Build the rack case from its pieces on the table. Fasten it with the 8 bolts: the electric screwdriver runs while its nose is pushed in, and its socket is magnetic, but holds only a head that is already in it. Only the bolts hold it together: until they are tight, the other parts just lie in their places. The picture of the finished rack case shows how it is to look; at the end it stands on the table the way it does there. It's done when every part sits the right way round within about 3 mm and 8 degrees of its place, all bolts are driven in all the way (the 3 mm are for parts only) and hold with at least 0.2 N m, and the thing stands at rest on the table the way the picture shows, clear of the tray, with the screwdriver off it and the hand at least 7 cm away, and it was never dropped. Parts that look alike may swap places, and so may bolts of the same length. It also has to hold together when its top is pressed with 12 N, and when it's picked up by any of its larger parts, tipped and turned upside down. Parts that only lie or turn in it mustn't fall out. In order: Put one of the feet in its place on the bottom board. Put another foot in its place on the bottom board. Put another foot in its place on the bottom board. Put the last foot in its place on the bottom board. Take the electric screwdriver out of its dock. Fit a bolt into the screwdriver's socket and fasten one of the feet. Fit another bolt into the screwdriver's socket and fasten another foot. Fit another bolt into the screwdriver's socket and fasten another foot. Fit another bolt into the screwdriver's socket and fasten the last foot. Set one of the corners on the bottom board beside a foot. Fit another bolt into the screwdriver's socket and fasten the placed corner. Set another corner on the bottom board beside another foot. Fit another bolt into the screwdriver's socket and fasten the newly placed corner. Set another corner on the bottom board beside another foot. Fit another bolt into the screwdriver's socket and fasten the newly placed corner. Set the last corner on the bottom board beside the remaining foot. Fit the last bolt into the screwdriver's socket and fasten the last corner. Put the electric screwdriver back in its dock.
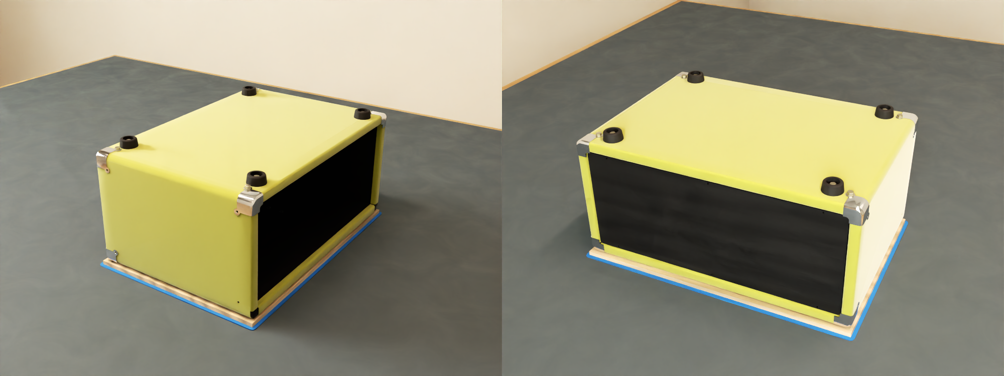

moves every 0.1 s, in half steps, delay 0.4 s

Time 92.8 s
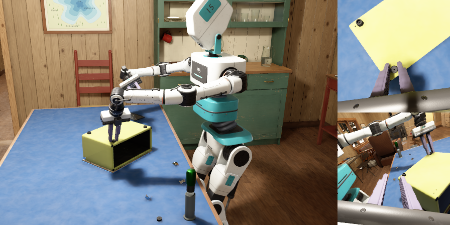C520 R460646723536525410415548479032e495630824 L433680632482592535591502542020e520613612

hold
hold
hold
hold
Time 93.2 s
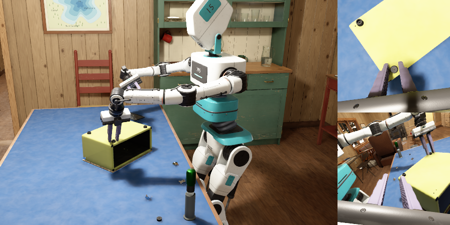C520 R460646724536525410415548479032e495630824 L433680632482592535591502542031e520614612

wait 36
L500494500
L500484500
L505472491497500499500
L513464479492500497503
L522462460489500494500
L531466441486500493500
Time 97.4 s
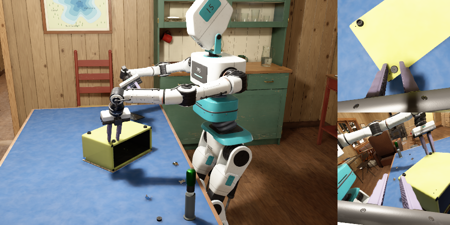C520 R460646723536525410415548479032e495630824 L432678632482592535591502542031e520613612

L541480423484500494500e523474468
Re500496500 L548494414483500492500
L552506408483500490500
L550510409483502492500
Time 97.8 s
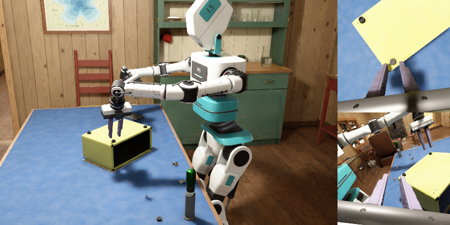C520 R460646724536525410415548479032e495630824 L437670623485595527591502542034e522608608

L552520410483500492500
L551520411483500492500
L551524411483500492500
L549526411483500492500
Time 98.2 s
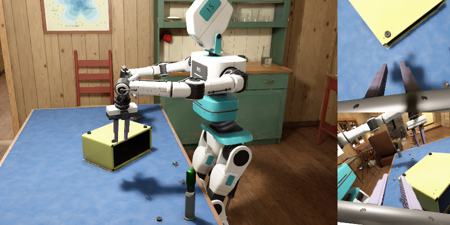C520 R460646724536525410415548479032e495629824 L448671603491598515591502541034e529604600

L549528411483500492500
L549528411484500494500
L547530412484500494500
L547530412484500494500
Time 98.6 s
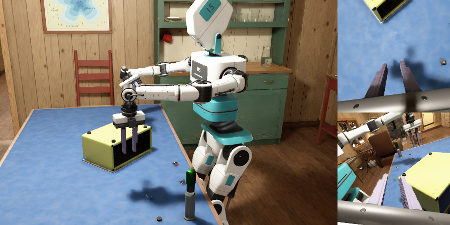C520 R460646724536525410415548479032e495629824 L460676583497600503591502541034e536606594

L548532414483500492500e519506488
L548534414483500492500
L548536414483500492500
L548540414483500492500
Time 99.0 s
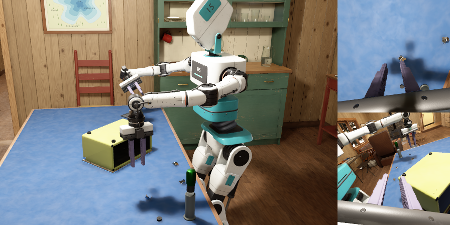C520 R460646724536525410415548479032e495629824 L471682563502600491591502541034e541608590

L544542416482500493500
L543546418480500494500
L537548429482500493500
L531548441483500492500
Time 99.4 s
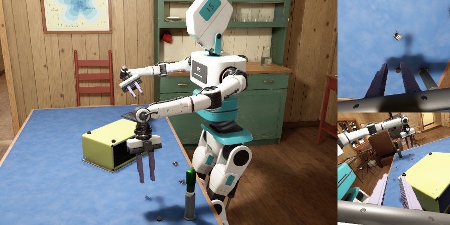C520 R460646723536525410415548479032e495629824 L482690543508597479591501540034e544611589

L520538461485500496500
L512526477489500496500
L506514489
L501506497497502499500
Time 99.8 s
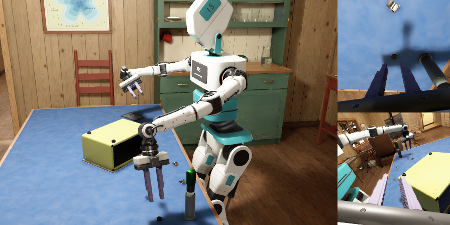C520 R460646723536525410415548479032e495629824 L490700527514593466592501540034e543618590

L499500498
hold
hold
hold
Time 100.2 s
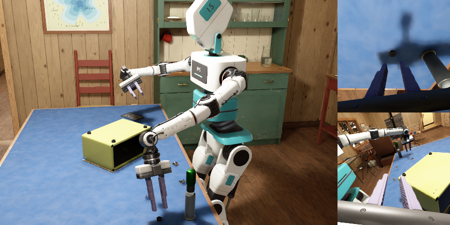C520 R460646724536525410415548479032e495629824 L492704524516591462592501540034e542620591

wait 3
L500506500
L500512500
L501522502
L503530501500498500500
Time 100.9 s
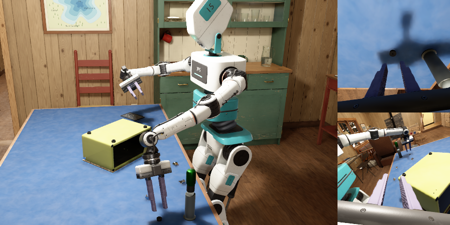C520 R460646723536525410415548479032e495629824 L492704524515591461592501540034e542620591

L503534501
L500532500
L500526500
L500520500
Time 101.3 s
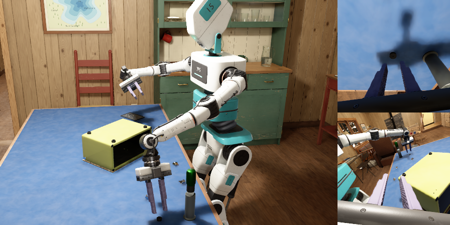C520 R460646723536525410415548479032e495629824 L492708524516591462592501540034e541623592

L500514500
L500508500
hold
hold
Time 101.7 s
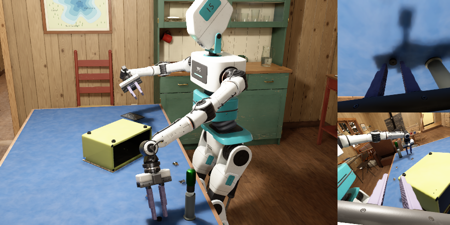C520 R460646723536525410415548479032e495629824 L492714524516591462592501540034e538627596

L500500500500500500495
hold
L500500500500500500495
hold
L500500500500500500495
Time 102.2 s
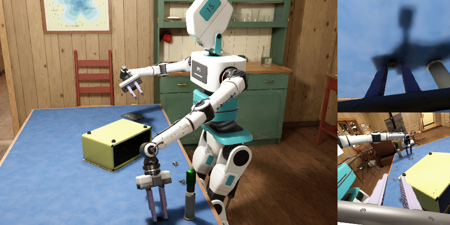C520 R460646724536525410415548479032e495629824 L492715524516591462592501540034e537628596

hold
L500500500500500500495
L500500500500500500495
hold
L500500500500500500495
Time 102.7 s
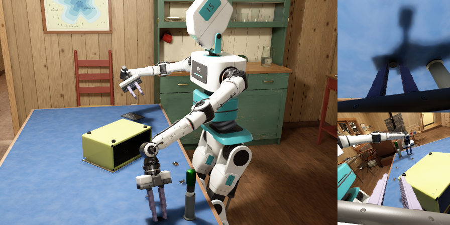C520 R460646724536525410415548479032e495629824 L492715524515591462592501540029e537628597

hold
L500500500500500500495
L500500500500500500504
hold
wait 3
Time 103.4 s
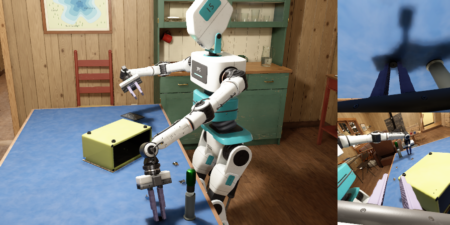C520 R460646723536525410415548479032e495629824 L492715524515591462592501540020e537628597

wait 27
R500500496498498505500 L500494500
R500500491494494511500 L501486502
R499498487489486520500 L498478512503500501500e522472475
R498498481483480531500 L496470526507498501500
R499500477476476541500 L495466548512498503500
R497498473470472548500 L491464569518496505500
R499498472469470548500 L489466585522496506500
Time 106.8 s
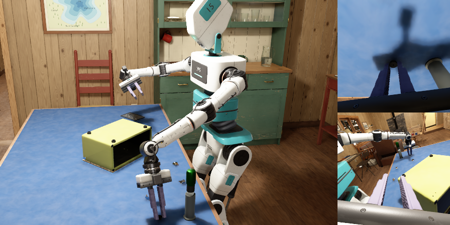C520 R460646722539524411412539472032e493631822 L492713525515591462592502540020e540625593

R499498472467470549500 L486468598527494506500e523474483
R500500474464470548500 L484470603527494506500
R500500474462470547500 L484470605528494505500
R504500474461470545500 L484470605529494507500
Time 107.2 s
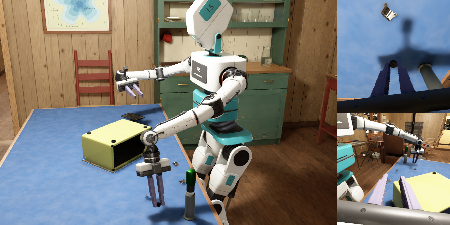C520 R459647716550520416414500449032e487636812 L490705539512595473591500542020e548617587

R507500475461472545500 L483468606531494506500e510488493
R508500477461474541500e483508455 L483468606531494506500
R509502481465478535500 L483466606531494506500
R511500484474484526500 L483466606531494506500
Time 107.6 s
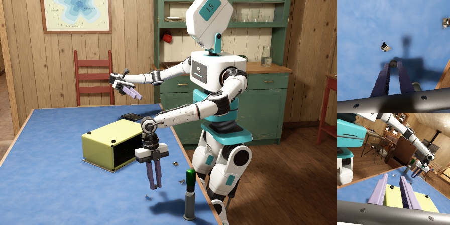C520 R459647710562517423435456438032e481640799 L486699562508599493589497546020e552614584

R509502490483488516500 L483468607533494505500
R504500494491494508500 L483466606533494505500
L483466606534494507500
L483464606534494507500
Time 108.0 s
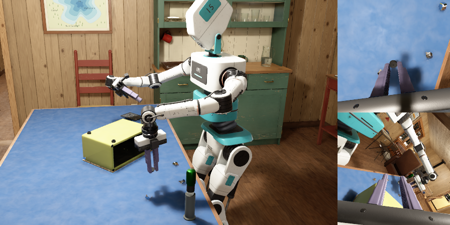C520 R460647706569515430459428444032e479641791 L483693583503599512587491548020e554612583

L484464605534494507500e504504498
L484466605534494507500
L485464602535492505500
R500500500 L485462602535492505500
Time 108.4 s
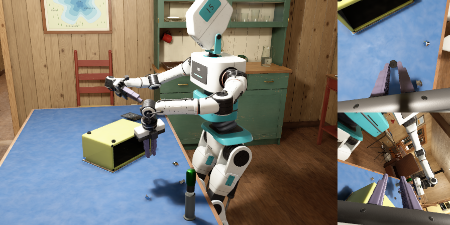C520 R461647704571515432466422447032e478642789 L479684610497592538586483549020e555614583

L484460603535494506500
L484462603535494506500
L484462603537494506500e496520506
L483462601538494507500
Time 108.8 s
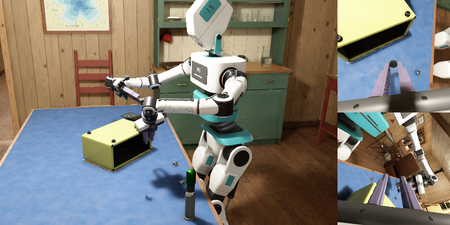C520 R461647704571515432465423447032e478642789 L475676634490579560584474548020e555616583

L485462600538494507500
L485462600540494507500
L483462601542494506500
L483464601544494505500
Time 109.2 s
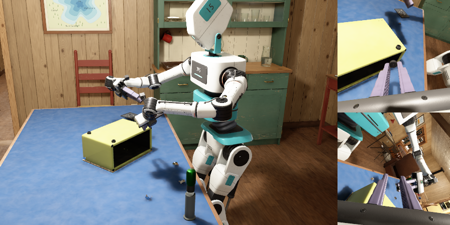C520 R461647705571515431465423447032e478641789 L471667658484560579583466543020e554621584

L485464600546494506500
L487470591544494507500e491580541
L490476576542494506500e496592552
L490484557532496504500e501582552
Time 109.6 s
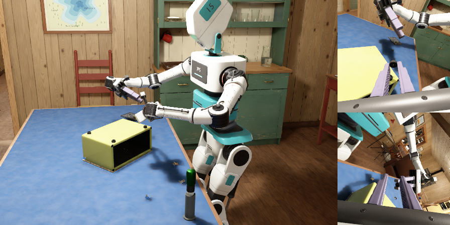C520 R461647704571515432465423447032e478642789 L467659681478532592583457534020e551631589

L493492538523498503500
L498496520514498503500
hold
hold
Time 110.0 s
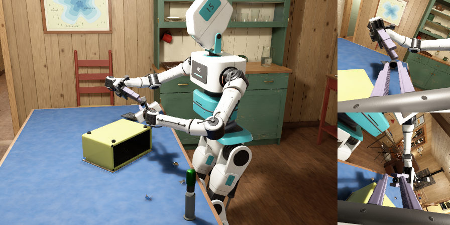C520 R461647704571515432465423447032e478642789 L464652699474502597584451523020e550649599

hold
hold
hold
hold
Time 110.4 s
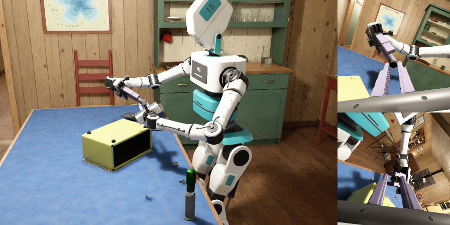C520 R461647704571515431465423447032e478642789 L464652702474496596585451521020e550653602

hold
L498500501
hold
L500500500
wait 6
R501500497
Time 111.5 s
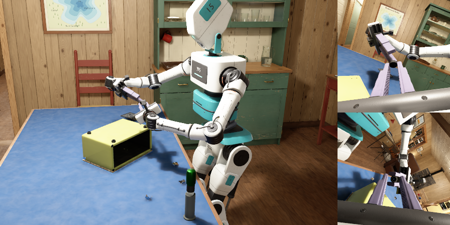C520 R461647704571515431465423447032e478642789 L464652702474496596584451521020e550653602

R504500494
R509502490
R512502486500502500500
R513502486
R512502486
R510504487
R507504491
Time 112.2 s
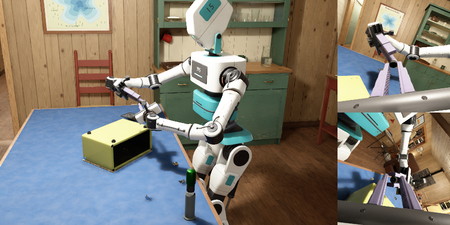C520 R462647702571515431465423447032e479643789 L464652702474496596584451521020e550653602

R505502496
hold
hold
R500498500500500500495
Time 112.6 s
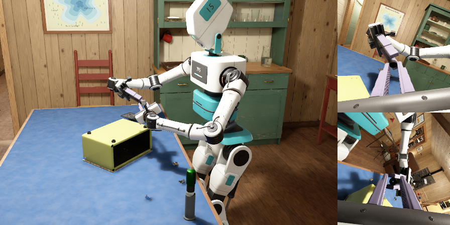C520 R464648700571515431465423447032e480644789 L464652702474496596584451521020e550653602

hold
R500500500500500500495
hold
R500500500500500500495
hold
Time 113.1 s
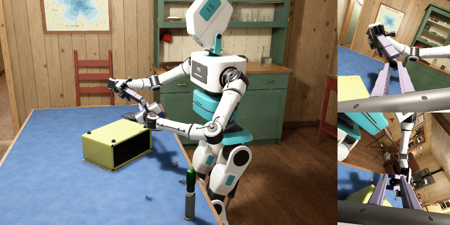C520 R465648699571515431465423447032e480644789 L464652702474496596585451521020e550653602

hold
hold
R500500500500500500495
hold
R500500500500500500495
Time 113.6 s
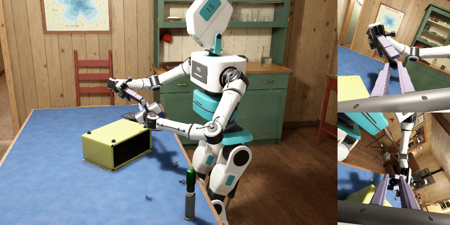C520 R465648699571515431465423447022e480644789 L464652702474496596585451521020e550653602

hold
R500500500500500500495
R500500500500500500504
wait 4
L500500500500500500514
L500500500500500500512
hold
hold
hold
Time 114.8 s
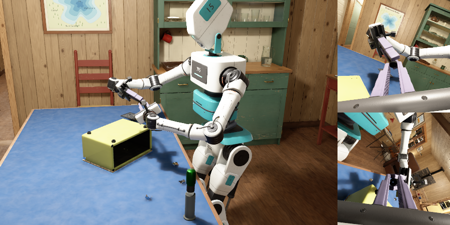C520 R465648700571515431465423447019e480644789 L464652702474496596584451521020e550653602

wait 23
L501500497
L502500490
R499500503 L505500481
R492498508 L509502466498500501500e518506492
R484498513503502501500 L514504452496500500500
